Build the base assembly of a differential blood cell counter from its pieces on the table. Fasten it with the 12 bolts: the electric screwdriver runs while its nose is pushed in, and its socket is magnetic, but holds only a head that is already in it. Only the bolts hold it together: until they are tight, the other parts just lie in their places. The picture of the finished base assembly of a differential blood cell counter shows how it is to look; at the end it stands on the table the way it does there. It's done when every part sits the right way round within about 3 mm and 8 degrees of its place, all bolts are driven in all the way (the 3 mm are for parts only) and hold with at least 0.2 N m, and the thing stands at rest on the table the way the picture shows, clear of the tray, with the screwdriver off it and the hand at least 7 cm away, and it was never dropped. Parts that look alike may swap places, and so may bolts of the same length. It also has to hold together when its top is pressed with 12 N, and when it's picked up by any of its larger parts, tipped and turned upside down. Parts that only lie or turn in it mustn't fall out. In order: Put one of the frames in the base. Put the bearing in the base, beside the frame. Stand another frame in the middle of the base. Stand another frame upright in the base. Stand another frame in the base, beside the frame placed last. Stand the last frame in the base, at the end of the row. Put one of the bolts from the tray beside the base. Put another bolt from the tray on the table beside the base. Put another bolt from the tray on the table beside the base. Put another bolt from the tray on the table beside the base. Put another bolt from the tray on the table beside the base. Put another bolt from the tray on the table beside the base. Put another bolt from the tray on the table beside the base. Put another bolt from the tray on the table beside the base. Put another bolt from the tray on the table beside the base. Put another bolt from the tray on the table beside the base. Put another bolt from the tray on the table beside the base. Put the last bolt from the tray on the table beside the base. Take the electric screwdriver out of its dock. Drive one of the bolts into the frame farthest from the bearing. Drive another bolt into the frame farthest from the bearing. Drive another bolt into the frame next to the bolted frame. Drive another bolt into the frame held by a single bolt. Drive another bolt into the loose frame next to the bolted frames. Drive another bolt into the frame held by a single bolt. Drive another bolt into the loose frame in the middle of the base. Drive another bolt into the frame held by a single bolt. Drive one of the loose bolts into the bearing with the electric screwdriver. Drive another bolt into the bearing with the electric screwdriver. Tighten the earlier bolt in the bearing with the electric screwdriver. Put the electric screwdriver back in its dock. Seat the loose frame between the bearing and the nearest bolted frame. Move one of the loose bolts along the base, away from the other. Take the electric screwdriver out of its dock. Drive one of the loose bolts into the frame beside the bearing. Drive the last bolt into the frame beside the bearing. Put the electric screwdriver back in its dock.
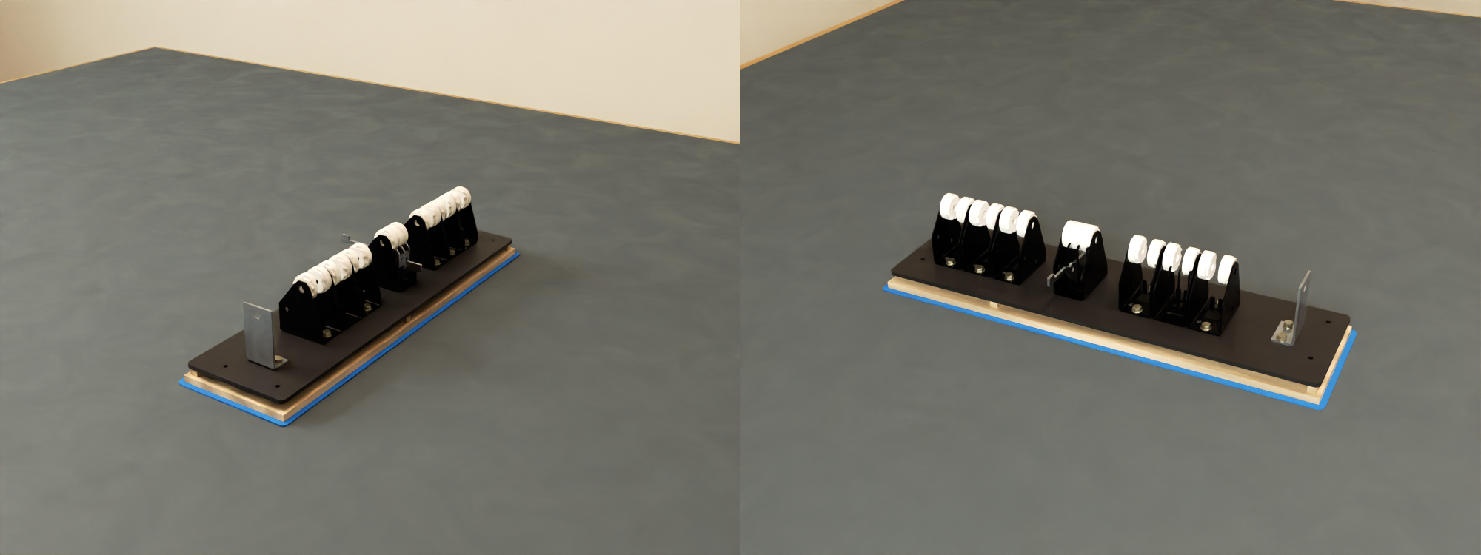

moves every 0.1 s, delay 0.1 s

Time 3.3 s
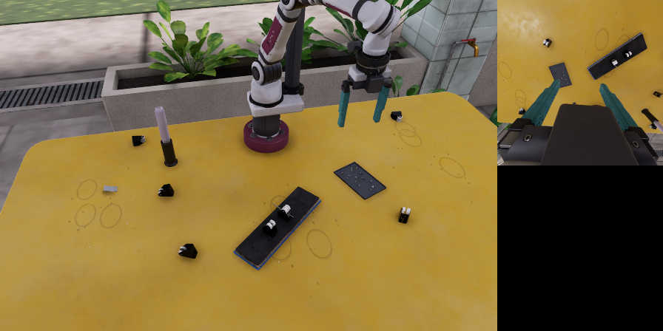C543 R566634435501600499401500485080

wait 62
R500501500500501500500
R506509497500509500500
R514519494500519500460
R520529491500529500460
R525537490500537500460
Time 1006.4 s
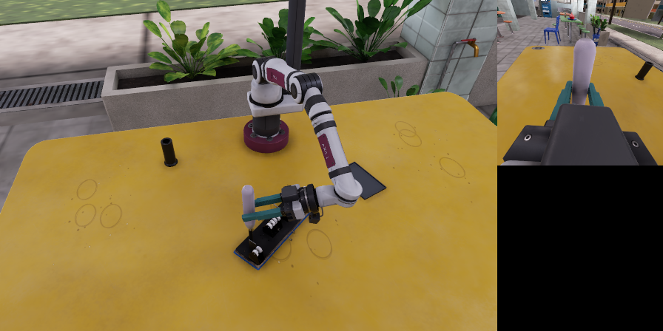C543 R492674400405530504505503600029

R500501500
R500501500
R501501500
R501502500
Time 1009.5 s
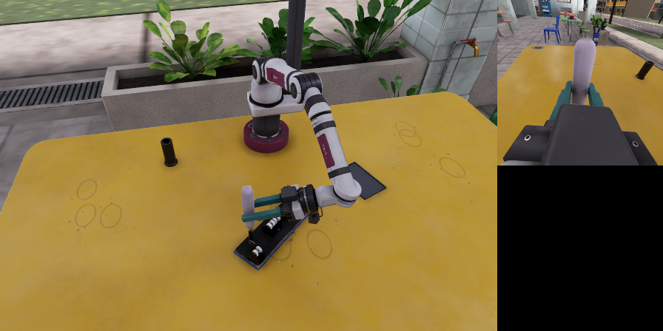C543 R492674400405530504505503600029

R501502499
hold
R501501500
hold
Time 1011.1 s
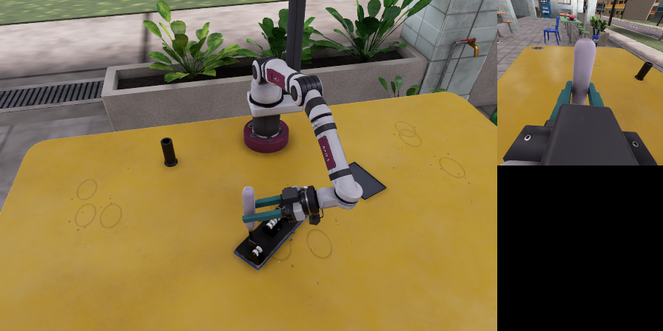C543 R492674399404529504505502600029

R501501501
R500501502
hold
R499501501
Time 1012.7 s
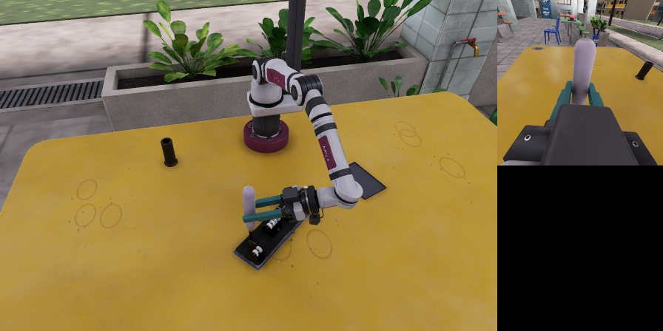C543 R492674399404529504505503600029

R499502500
hold
hold
hold
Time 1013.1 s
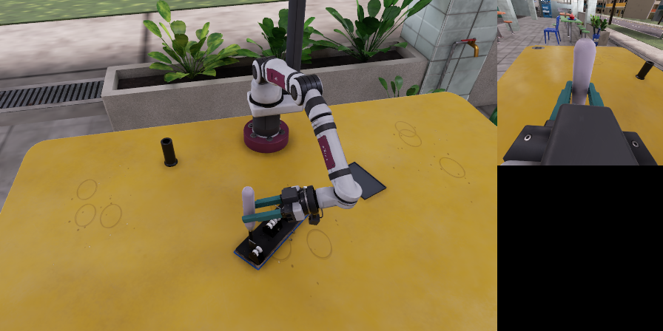C543 R492675399404529504505503600029

hold
hold
hold
hold
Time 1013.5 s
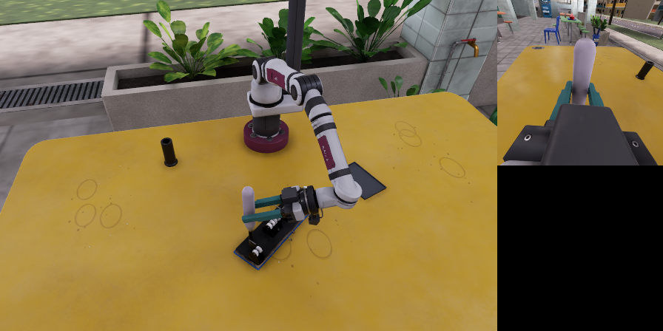C543 R492675399404529503505503600029

hold
R500501501
R500499502
R500499502
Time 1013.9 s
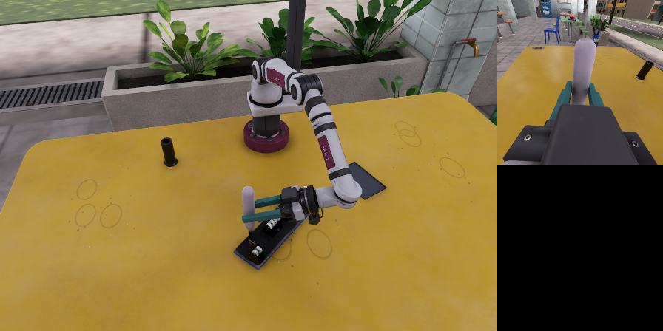C543 R492674400404529503504503600029

hold
R499500501
hold
R498500500
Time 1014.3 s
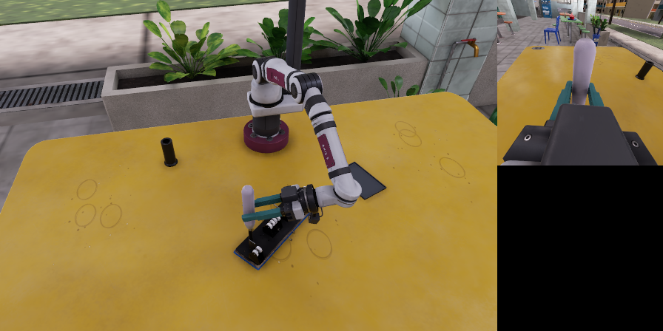C543 R492674400405530503505503600029

hold
R498500499
R499500498
R500500498
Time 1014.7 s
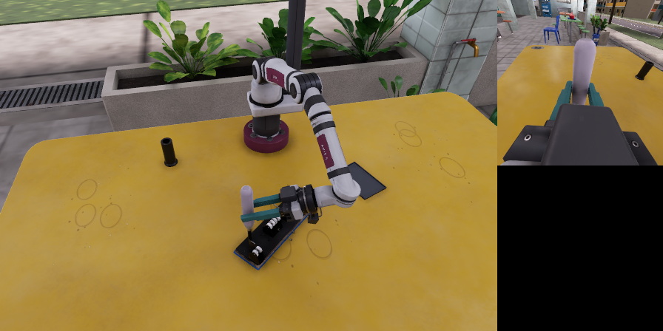C543 R491674400405530504505502600029

R501500498
R501500498
R502500499
R503499499
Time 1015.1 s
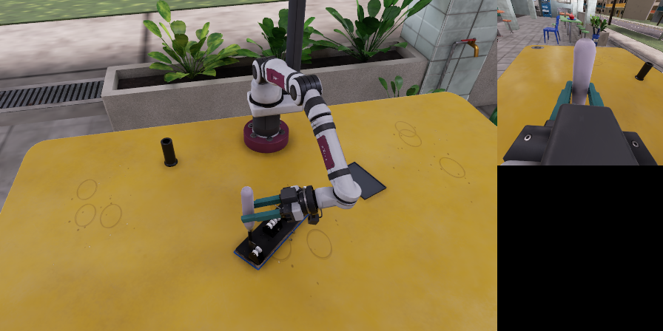C543 R491674399404529504505502600029

R502499500
R502499501
R501500502
R501500502
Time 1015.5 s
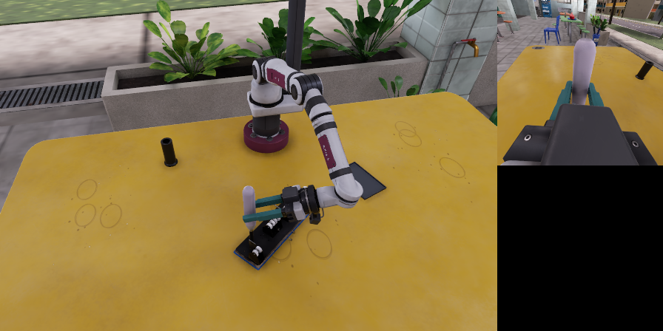C543 R492674400405530504505503600029

R500500503
R499500503
hold
R499500501
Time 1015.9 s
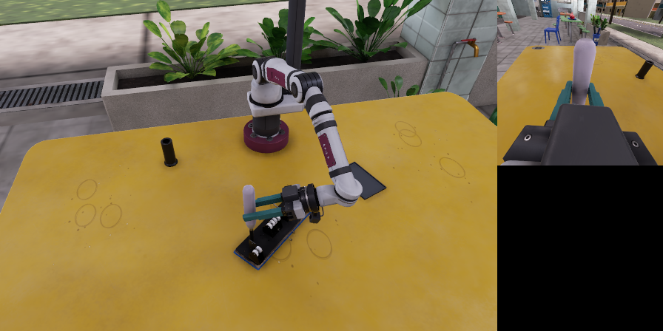C543 R492674400405530503505504600029

R499500499
R499501497
R500500498
hold
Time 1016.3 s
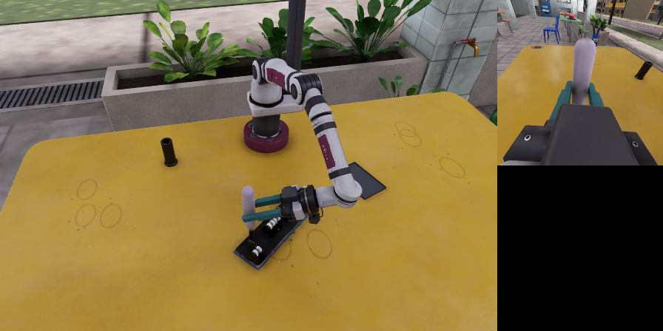C543 R492675400405530504505502600029

hold
hold
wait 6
R499501500
hold
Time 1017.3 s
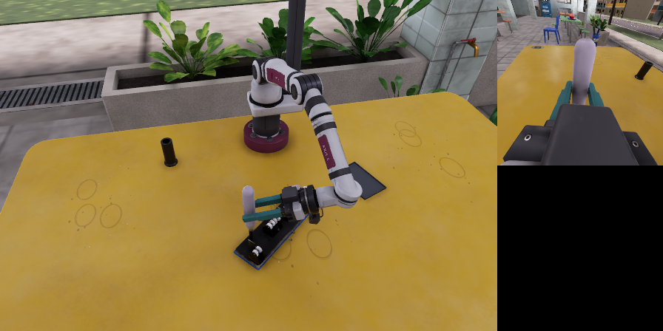C543 R492674400405529504505502600029

hold
hold
hold
hold
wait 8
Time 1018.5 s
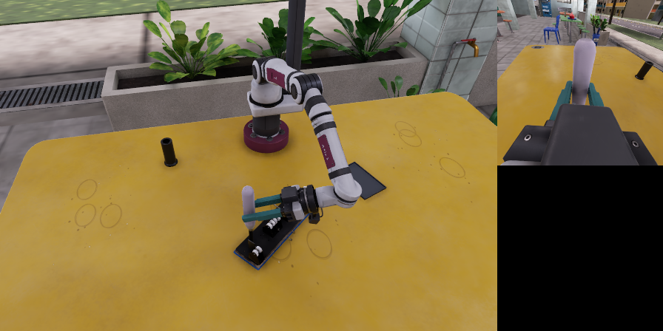C543 R492675400405530504505502600029

hold
hold
hold
hold
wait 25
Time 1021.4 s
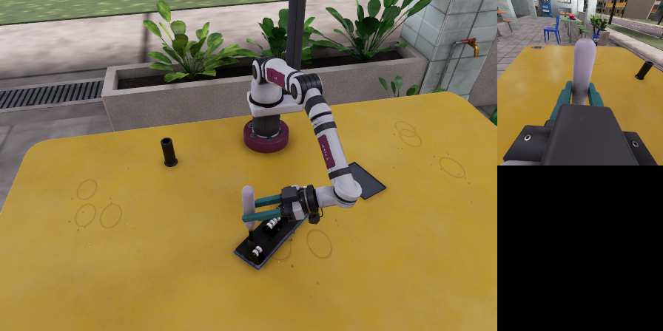C543 R492675400405530504505502600029

hold
hold
hold
hold
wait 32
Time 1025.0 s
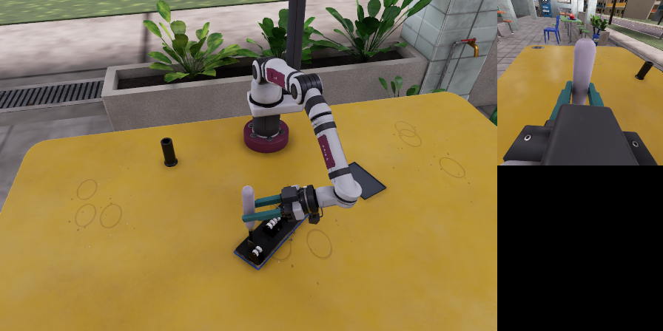C543 R492675400405529504505503600029

hold
hold
hold
hold
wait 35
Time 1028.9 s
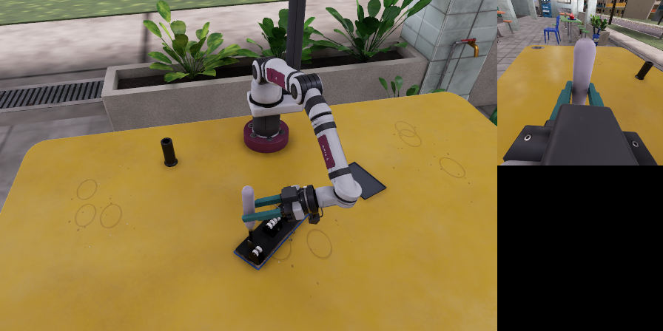C543 R492675400404529504505503600029

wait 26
R500501500
R501501500
R502501500
hold
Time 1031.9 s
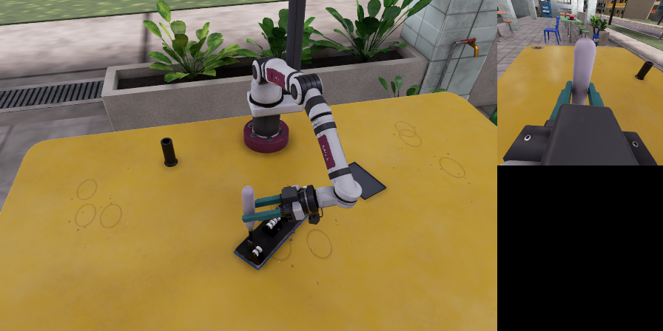C543 R492674400404529504505503600029

hold
R501502499
hold
hold
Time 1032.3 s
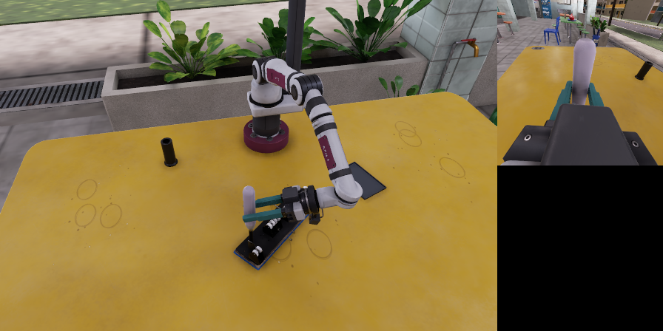C543 R492675400404529504505503600029

R501502499
hold
hold
hold
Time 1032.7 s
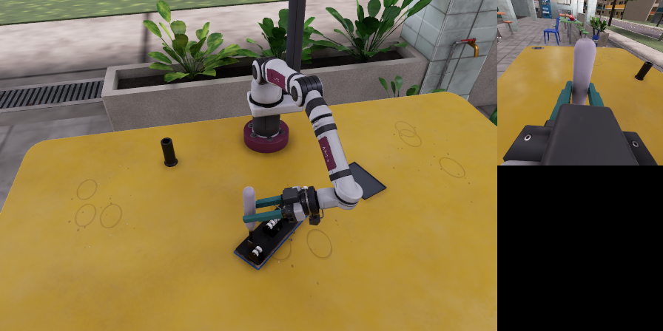C543 R492675400404528504505502600029

R501502499
hold
hold
hold
hold
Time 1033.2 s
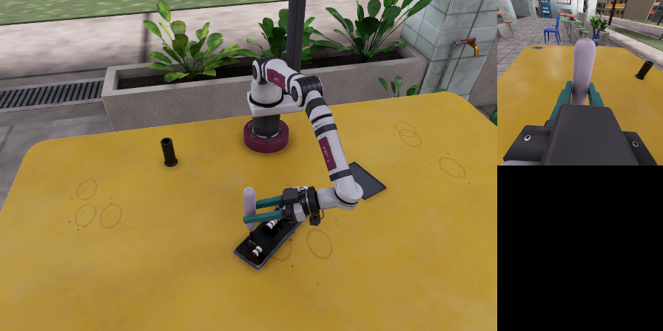C543 R492675399404529504505503600029

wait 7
R501500500
hold
R501499501
hold
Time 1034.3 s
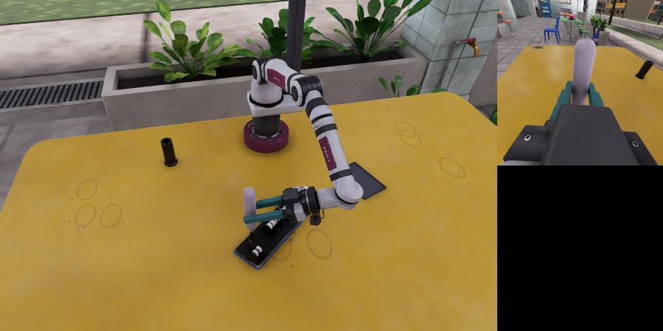C543 R493675399404529504505503600029

R500499501
hold
R498500499
hold
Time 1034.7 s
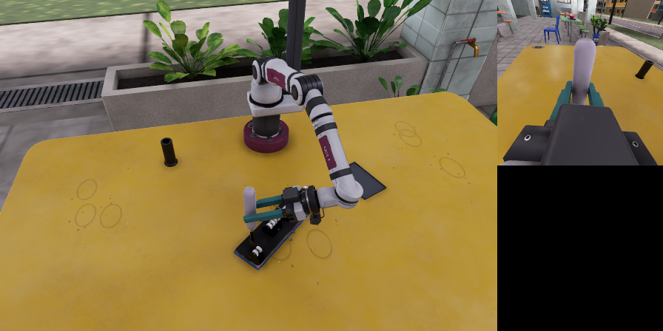C543 R493675400405530504505503600029

R499500499
R501500499
hold
R502500500
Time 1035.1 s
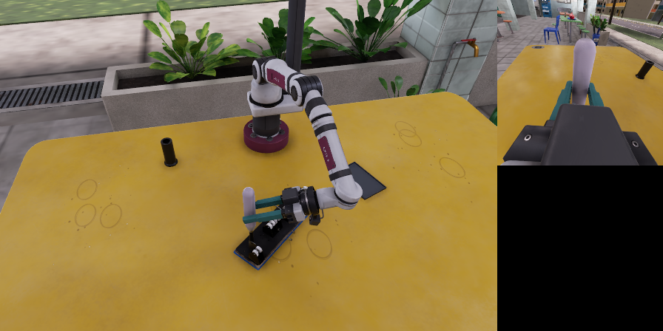C543 R492675399404529504505503600029

R502500501
R502500501
R501500502
R500501501
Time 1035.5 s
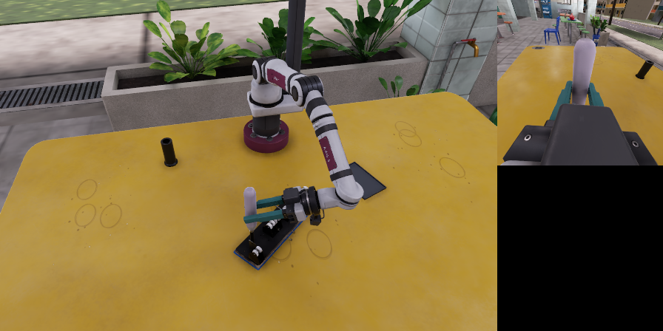C543 R493675400404529503505503600029

hold
R500501500
R500501500
hold
R500501500
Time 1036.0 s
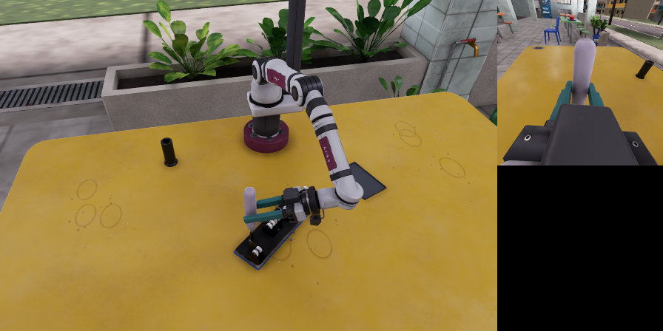C543 R493675400404529503505503600029

hold
hold
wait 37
R499502500
R499503500
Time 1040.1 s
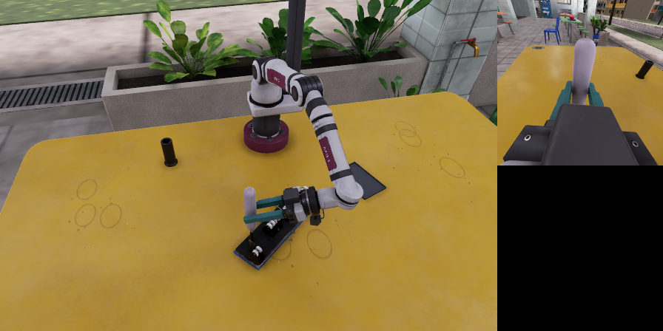C543 R493675400404529504505503600029

R499503501
R500503501
hold
hold
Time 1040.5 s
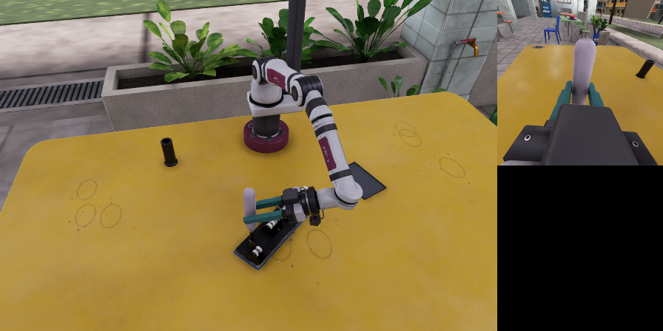C543 R493676400404529503505503600029

hold
hold
hold
hold
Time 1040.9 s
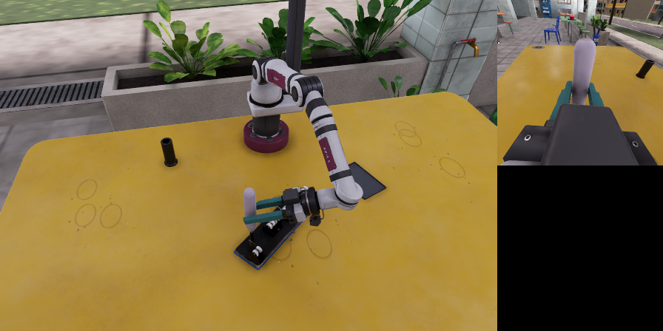C543 R493676400404529503505503600029

hold
hold
hold
hold
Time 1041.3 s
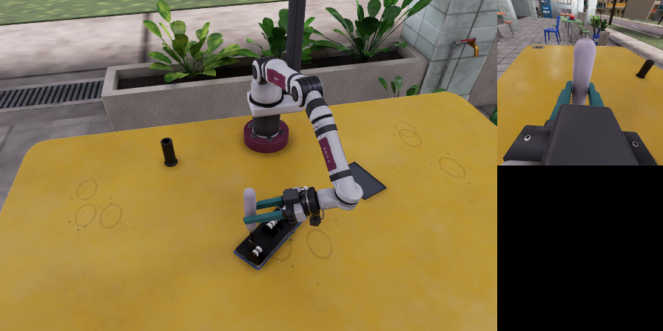C543 R493676400404529503505503600029

hold
hold
hold
hold
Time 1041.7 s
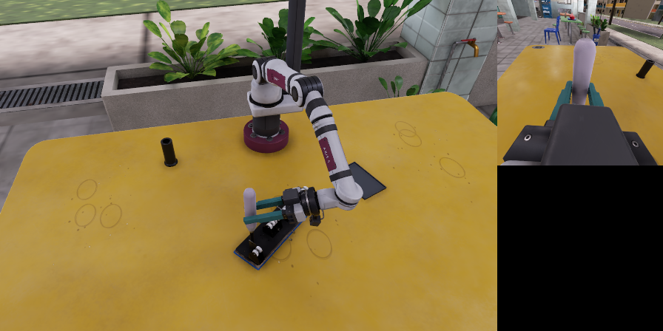C543 R493676400404529503505503600029

hold
hold
hold
hold
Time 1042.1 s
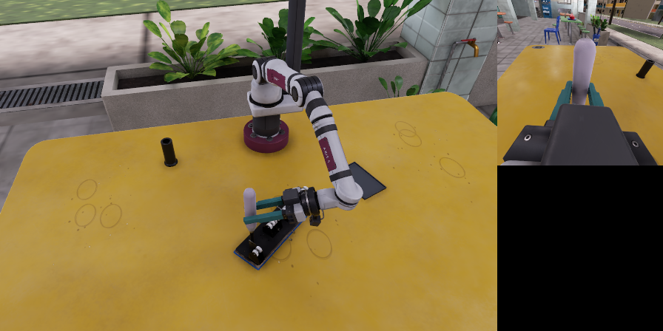C543 R493676400404529503505503600029

hold
hold
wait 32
R500494501
R500485501
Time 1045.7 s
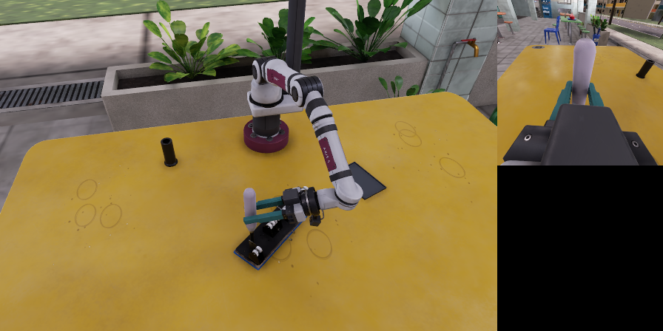C543 R493676400404529503505503600029

R500474502
R501466503
R511467506501501501500
R522473511
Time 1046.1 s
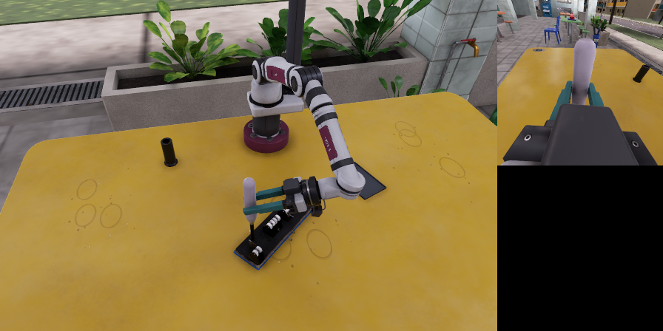C543 R493666400405530503504503600029

R535486516501501502500
R545499520502501503500
R540510521502501503500
R528517518501501502500
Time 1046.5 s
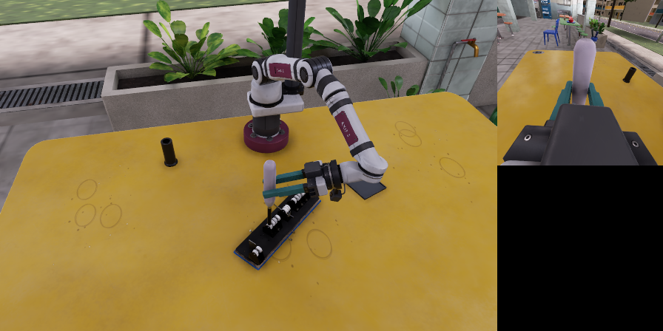C543 R507659407404528505505501600029

R515519512501501502500
R504520506
R499518502
R498514502
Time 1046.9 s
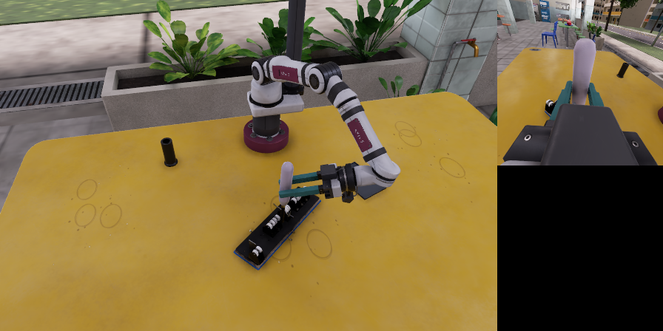C543 R515668413403525506506499600029

R498510502
R498507502
R499504502
hold
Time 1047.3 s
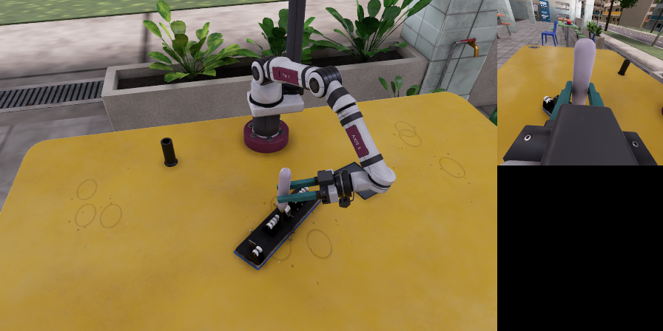C543 R514672413403525506506499600029

hold
hold
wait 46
R499501500
R498503500
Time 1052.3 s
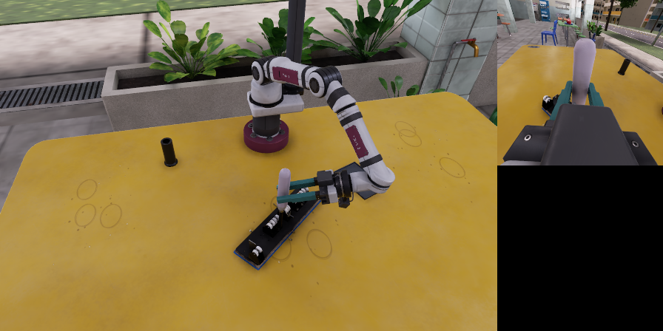C543 R514673414403525506506499600029

R498504501
R499504501
R499503500
R500502500
